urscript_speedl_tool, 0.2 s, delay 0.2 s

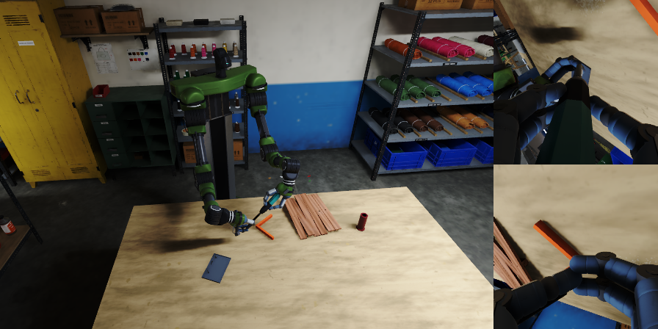R -9 1129 1046, 44 85 29, -89 44 7, 0, tips 0 -3 129, 12 4 131, -12 3 131. L 98 1020 1102, -73 61 -32, 69 66 -30, 18, tips 0 18 144, 12 -17 146, -12 -17 146. Base. Camera 2000, -1 57 82, 100 1 0

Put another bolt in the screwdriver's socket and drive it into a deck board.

speedl(in_tool([0.016, -0.003, -0.018, 0.00, 0.00, 0.00]), a=5) # right
rq_move(254) # right
set_thumb([0.000, 0.019, -0.014]) # right
set_index([0.000, -0.022, -0.005]) # right
set_middle([0.000, -0.018, -0.004]) # right
speedl(in_tool([0.000, 0.000, 0.000, 0.00, 0.00, 0.00]), a=5) # left
rq_move(249) # left
set_thumb([0.000, 0.000, 0.000]) # left
set_index([0.000, 0.000, 0.000]) # left
set_middle([0.000, 0.000, 0.000]) # left
set_base([0.000, 0.000, 0.00])
